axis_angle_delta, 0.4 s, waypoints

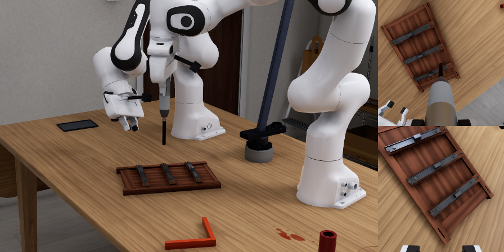R 433 -157 148, -6 60 -80, 81 50 31, 40. L 428 45 330, 0 0 -100, 71 70 0, 32. Camera 1359 1529 774, -54 -78 -31, -83 56 2

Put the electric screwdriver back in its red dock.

right position: -3.6 -0.5 5.2; rotation: -0.52 -0.45 0.72 25.0; gripper: 3.9
left position: 5.2 13.0 1.5; rotation: 0.45 0.86 0.25 0.3; gripper: 0.0
